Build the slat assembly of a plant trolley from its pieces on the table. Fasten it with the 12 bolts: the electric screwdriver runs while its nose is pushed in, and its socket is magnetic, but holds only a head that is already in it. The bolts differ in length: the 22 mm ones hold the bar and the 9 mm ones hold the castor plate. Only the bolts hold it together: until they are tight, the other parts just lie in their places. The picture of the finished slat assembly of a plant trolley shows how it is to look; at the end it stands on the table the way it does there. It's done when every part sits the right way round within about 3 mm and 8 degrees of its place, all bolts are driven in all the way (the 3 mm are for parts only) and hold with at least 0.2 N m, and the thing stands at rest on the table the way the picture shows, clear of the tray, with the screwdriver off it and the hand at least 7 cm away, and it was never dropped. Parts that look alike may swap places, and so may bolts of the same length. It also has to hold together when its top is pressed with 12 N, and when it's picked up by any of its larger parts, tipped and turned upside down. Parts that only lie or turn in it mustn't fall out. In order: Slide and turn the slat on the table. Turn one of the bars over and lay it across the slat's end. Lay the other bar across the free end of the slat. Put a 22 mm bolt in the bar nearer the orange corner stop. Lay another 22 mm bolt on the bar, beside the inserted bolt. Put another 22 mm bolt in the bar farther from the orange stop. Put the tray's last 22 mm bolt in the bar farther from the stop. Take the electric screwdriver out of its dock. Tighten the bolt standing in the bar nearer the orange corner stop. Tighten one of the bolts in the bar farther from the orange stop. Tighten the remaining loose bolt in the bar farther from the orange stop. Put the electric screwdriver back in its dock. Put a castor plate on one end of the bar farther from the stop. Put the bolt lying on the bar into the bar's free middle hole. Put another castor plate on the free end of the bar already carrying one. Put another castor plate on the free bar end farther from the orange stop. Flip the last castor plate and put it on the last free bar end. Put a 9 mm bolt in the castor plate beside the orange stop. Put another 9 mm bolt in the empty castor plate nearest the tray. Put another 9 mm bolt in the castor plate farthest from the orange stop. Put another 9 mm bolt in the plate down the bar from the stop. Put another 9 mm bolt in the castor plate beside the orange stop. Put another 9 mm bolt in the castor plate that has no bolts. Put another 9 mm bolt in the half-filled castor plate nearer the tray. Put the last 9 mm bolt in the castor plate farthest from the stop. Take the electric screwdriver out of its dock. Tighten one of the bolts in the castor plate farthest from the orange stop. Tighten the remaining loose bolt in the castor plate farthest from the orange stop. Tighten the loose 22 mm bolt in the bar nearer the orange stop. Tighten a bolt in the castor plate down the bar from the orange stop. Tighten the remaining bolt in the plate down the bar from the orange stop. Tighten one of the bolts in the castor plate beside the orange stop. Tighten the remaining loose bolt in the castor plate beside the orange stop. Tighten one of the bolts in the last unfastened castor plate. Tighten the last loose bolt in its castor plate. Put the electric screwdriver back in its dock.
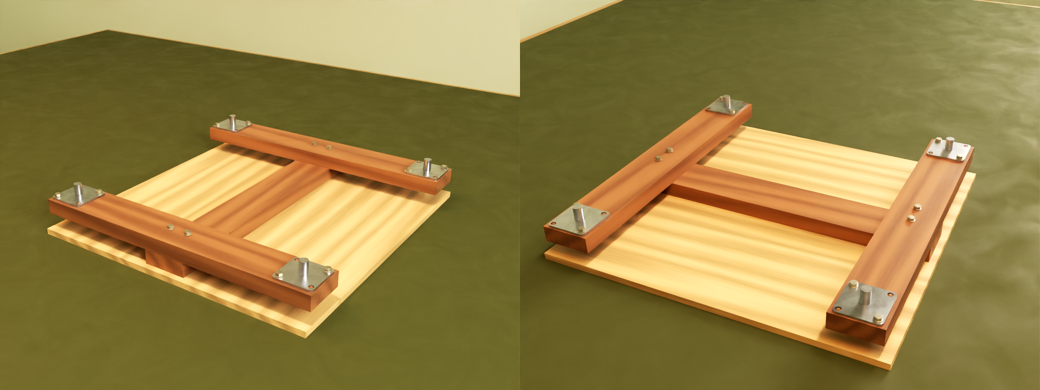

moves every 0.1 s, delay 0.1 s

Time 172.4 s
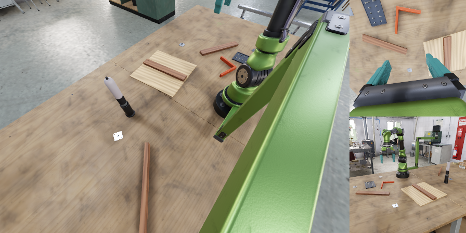C562 R556562430501600500439501421094e569501354

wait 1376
R499500500500500500472
R495503500
R489507500
R481514500500499500500
R473521499
R465526498500498500500
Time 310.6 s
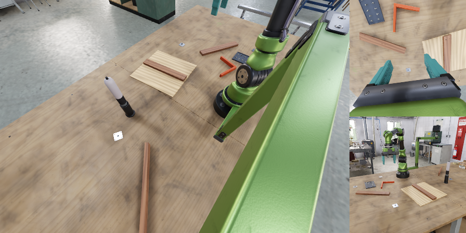C562 R551565430501600500440501420077e568501355

R459529496500498500500
R456529493500498500500
R457529490500498500500
R458529488
R458529485500498501500
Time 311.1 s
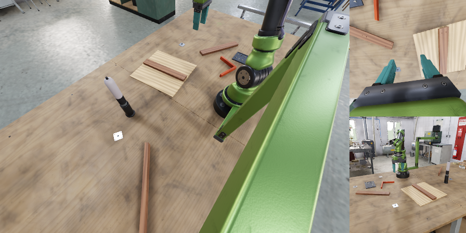C562 R529581427501600500443501418066e562503360

R458529483
R458529482501498500500
R459529481501498500500
R459529480500498501500
R461528477500498501500
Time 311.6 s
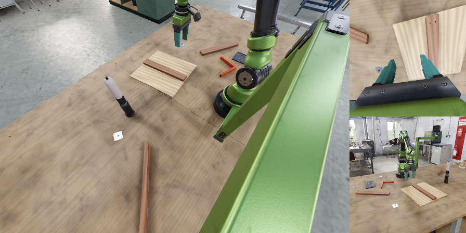C562 R506597418501600501445501416066e552507365

R462527475
R466527476500498500500
R471526479
R479524484
R486521490
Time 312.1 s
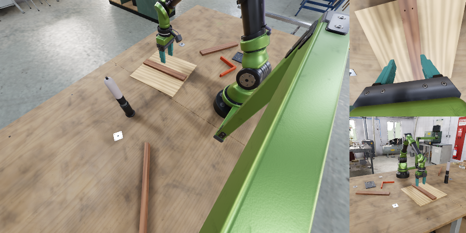C562 R487612406501600501448501415066e540513368

R493515495
R498510499
R501505500
hold
hold
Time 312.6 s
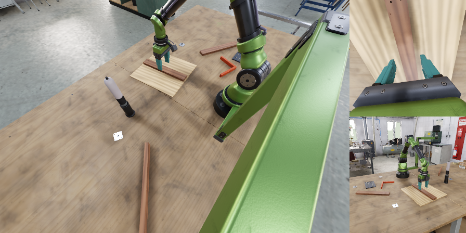C562 R483620403501600501448501415066e536516369

hold
hold
hold
R500500500500499500500
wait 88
R500500500500500500488
R500502500
R500504500
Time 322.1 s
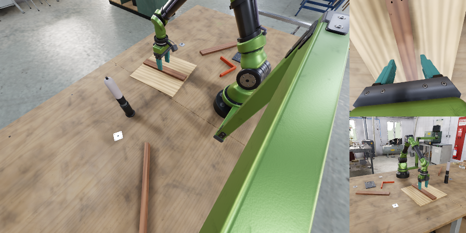C562 R483620403500600501449501414066e536516369

R500508500500501500500
R500512500
R500513500
R500513500
R500510500
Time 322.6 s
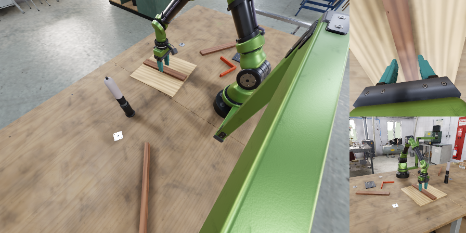C562 R483625403500600501448501415054e534518371

R500507500500501500500
hold
hold
R500500500500500501460
R500500500500500501460
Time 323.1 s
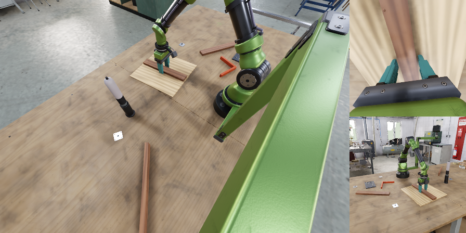C562 R483628403500600500447501415054e533519371

R500500500500500500460
R500500500500500500460
R500500500500500500490
R500500500500500500490
R500500500500501500490
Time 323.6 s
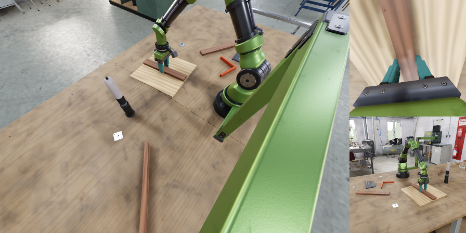C562 R483628403500600500448500415044e533519372

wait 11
R500499500500500500500
R501497500500499500500
R502496501500495500500
R503495502500491500500
R505496503500488500500
R506496503500486500500
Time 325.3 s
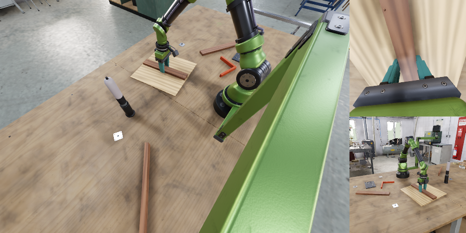C562 R484627403500600500455500411044e534519372

R506497503500485500500
R507498503500485500500
R507499503500485500500
R507499504500485500500
R506499503500485500500
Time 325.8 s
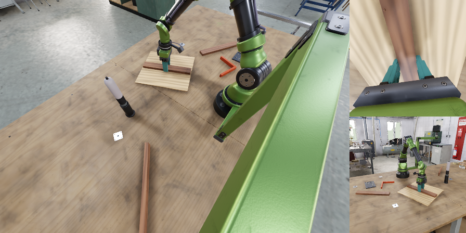C562 R488626405500600500481500402044e538518374

R507499504501485500500
R507499503500485500500
R507498503500484500500
R507499502500484500500
R506499502500485500500
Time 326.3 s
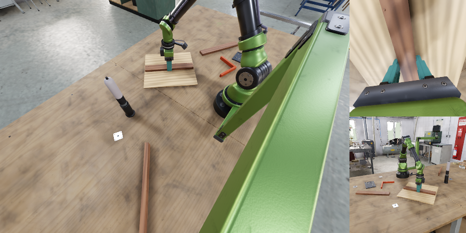C562 R491626406500600500512500401044e541517376

R507498502500485500500
R507498503500485500500
R507499503500485500500
R507499502500485500500
R507499502500485500500
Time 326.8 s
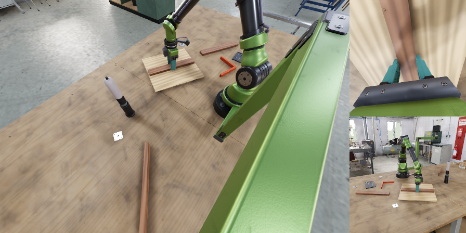C562 R495626408500600500541500409044e545517378

R506499503500485500500
R507498503500484500500
R507498502500484500500
R506499502500487500500
R505501501500489500500
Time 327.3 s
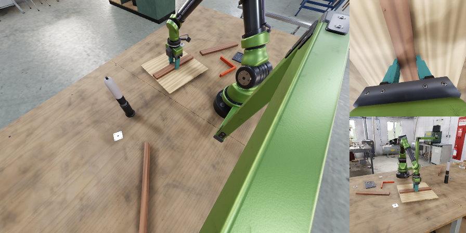C562 R499626409500600500566500425044e548516379

R504502501500492500500
R503502501500495500500
R501501501500497500500
R500501500
hold
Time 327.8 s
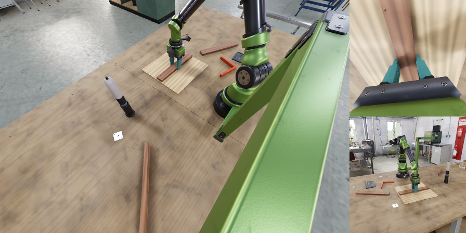C562 R501628410500600500576500435044e549517381

hold
hold
hold
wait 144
R500501500500500500514
R500501500500500500512
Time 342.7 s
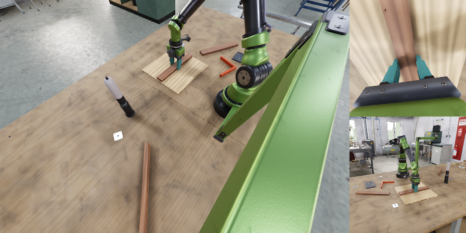C562 R501628410500600500576500435044e549517381

hold
hold
hold
R500497500
R500492500
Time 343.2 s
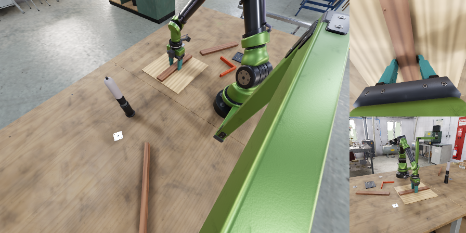C562 R501628410500600500576500435056e549517381

R499487497500501500500
R497483493500502500500
R493482486500506501500
R488484478499511502500
R483489468498516503500
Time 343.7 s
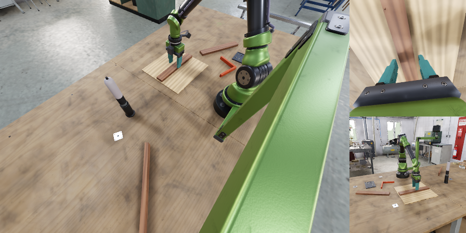C562 R499621406499600501573501432056e551513376

R479493460498519503500
R479495455497521503500
R480496453496523504470
R481497451495524504500
R482497450494524503500
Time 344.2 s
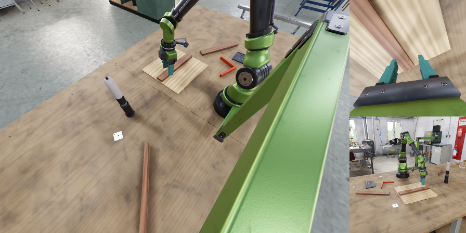C562 R489617384492600497544501410056e548508365

R484497449493524502500
R486497449492524501500
R486497449491524500500
R486497449491523499500
R486497449491523498500
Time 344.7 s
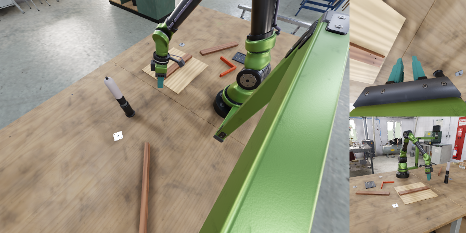C562 R480615356486598489499489401026e545506356

R487497450490523498500
R489498450490523497500
R489498449490522495500
R489497448490521494500
R489497448490520494500
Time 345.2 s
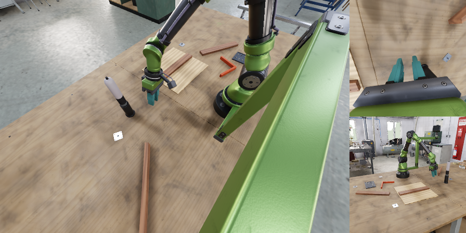C562 R473614328485597479457474413026e540507348

R491497448491520494500
R493497448492519493500
R494497448492518492500
R495499448492517491500
R497498448492517491500
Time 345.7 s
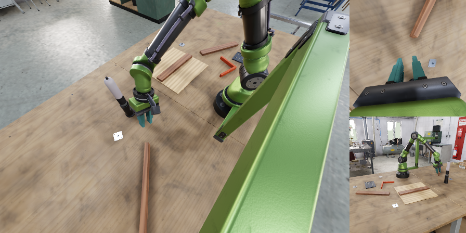C562 R469612300488594468426470440026e533509339

R498497449493516490500e487509484
R500497450494515490500
R503497449494515490500
R505496449495515490500
R507496449495514489500
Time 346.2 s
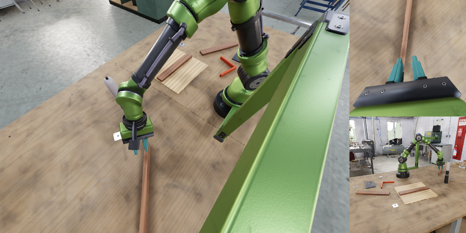C562 R468611271495591460407481469026e526514328

R507498452496512489500
R507501458497511491500e491512484
R507505468498509493500
R505508478498506495500e489511496
R502509488
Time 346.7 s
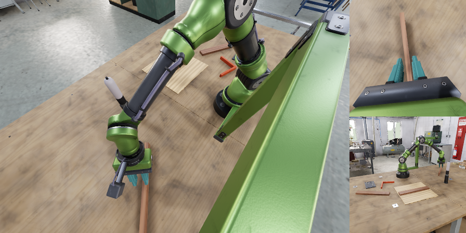C562 R472611248502589455400497491026e522520318

R500507496499501499500
R500505499
hold
hold
hold
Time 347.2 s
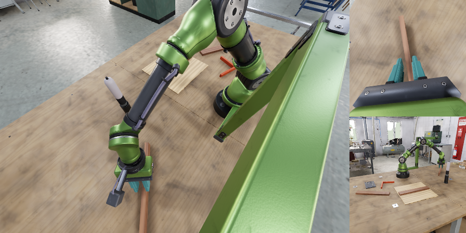C562 R473614244503588453400500494026e519523317

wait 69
R500501500
R501505500
R501510500
R501513499
R500513499
R499509500
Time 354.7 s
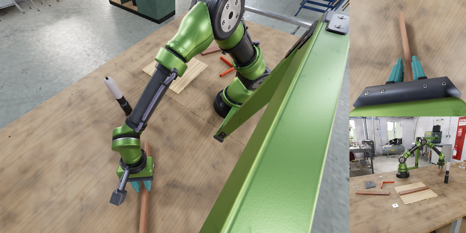C562 R473618244503588453400500494026e518524317

R497506500
R493503500
R492501499
R491500499
R492501500
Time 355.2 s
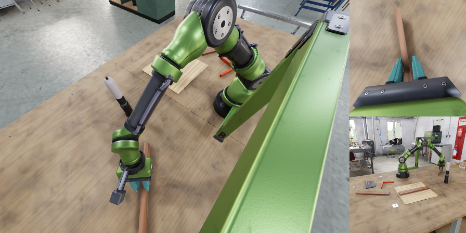C562 R471621244503588453400500494026e516527316

R496503500
R500505500500500501526
R501504500
hold
hold
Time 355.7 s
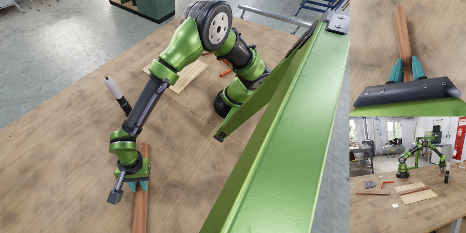C562 R469623244502588453400499494026e514528315

hold
hold
R500502500
R498507500
R496511500
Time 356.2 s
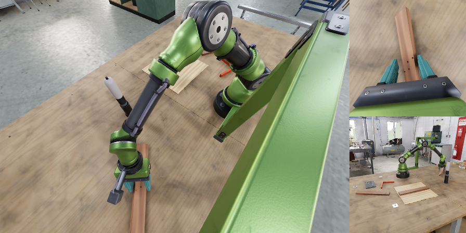C562 R469623244502588453400499494052e514529315

R495510500
R495507500
R495504500
R495502500
hold
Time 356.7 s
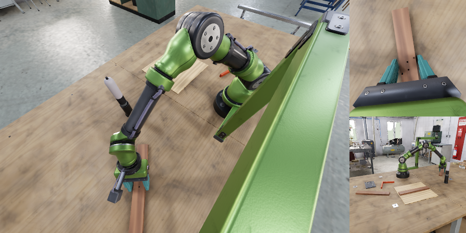C562 R466627244502588453400499494052e512532315

hold
R500501500500500500460
R500501500500500500460
R499500500500500500460
hold
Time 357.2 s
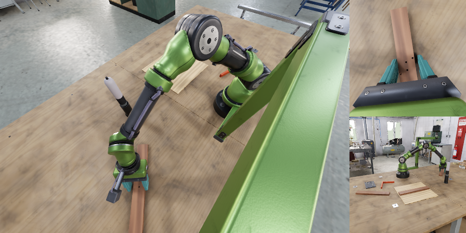C562 R466628244503588453400499494049e511533315

R500500500500500500490
R501500500500500500490
R501500500500500500490
R500500500
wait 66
R500497500
R500493500
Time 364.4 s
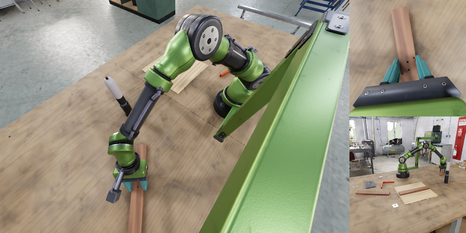C562 R466628244502589454400499494043e511533314

R500487501
R500481503500501500500
R500478508500502500500
R501480514501504499500
R502484521501506499500
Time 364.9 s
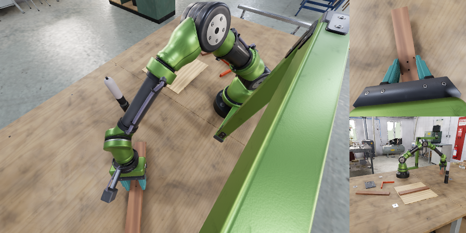C562 R466620245501588453400499495043e515528316

R503487527501508500500
R503491532501509500500
R504494534502510499500
R506495535502511499500e514484518
R507495535501511500500
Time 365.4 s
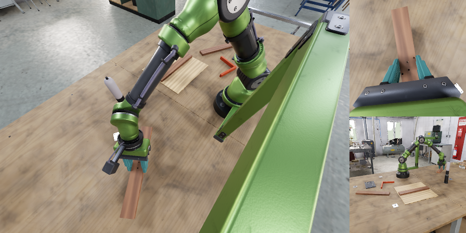C562 R467614261495589455401500511043e522518324

R508496535501511500500
R509496534501511499500
R509495533501511499500
R509495534501512499500
R510495535502512499500
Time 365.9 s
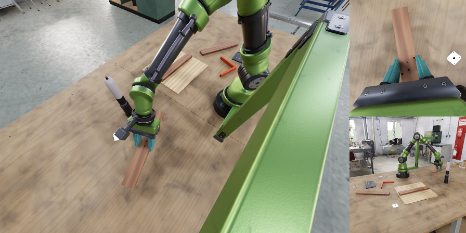C562 R472611280486590459405500532043e532510333

R511495535502512499500
R512496534501513500500
R512497534501514500500
R512496534501514499500
R513495534501515499500
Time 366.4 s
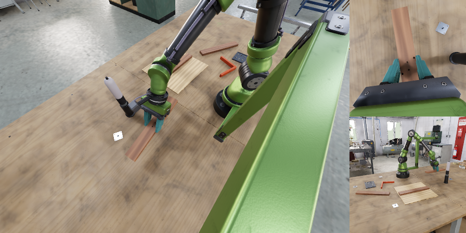C562 R478609299477591465416500554043e545503336

R514495533501516499500
R514496533501516499500
R514497533501517500500
R513497534501519500500
R512498536501521500500
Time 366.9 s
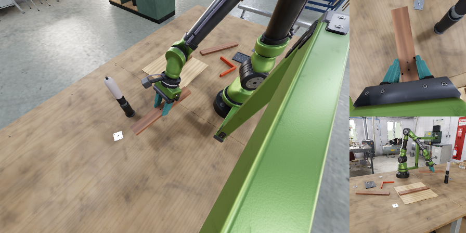C562 R485606317469591475436500577043e559500337

R510499537501522500500
R507500536501522500500
R503501537501523500500
R499503537501524500500
R496505537501524501500
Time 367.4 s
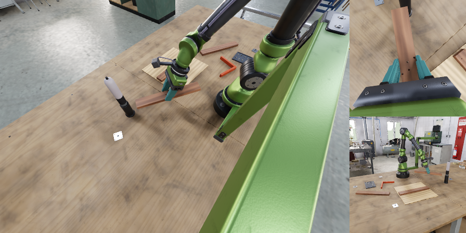C562 R490606337461592491474498596043e567499336

R494506537501523501500
R493505537500522501500
R494504534500519501500
R495504526501515501500
R495503521501512501500
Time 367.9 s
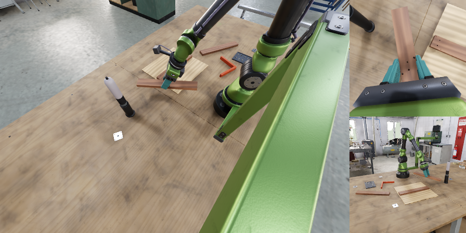C562 R487609357459591508515498599043e561499339

R495503521500511501500
R493504526501514501500
R492506532501516502500
R492507536501517502500
R494508538501517502500
